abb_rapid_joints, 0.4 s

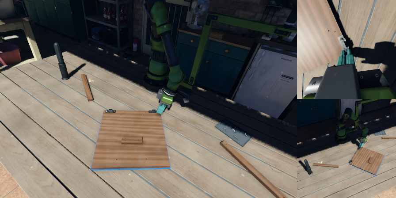R joints -3 25 47 134 -59 52 137, 223 163 29, 8 -21 -97, -91 -42 1, 6. Camera 792 431 593, -67 -40 -62, -57 82 8
MoveAbsJ [-3.4,25.0,46.7,134.0,-58.9,51.8,136.5], vmax, fine, tool0;
g_MoveTo 6.0;

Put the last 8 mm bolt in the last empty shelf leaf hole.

MoveAbsJ [-3.5,25.2,46.5,133.7,-59.1,51.8,136.4], vmax, fine, tool0;
g_MoveTo 0.0;
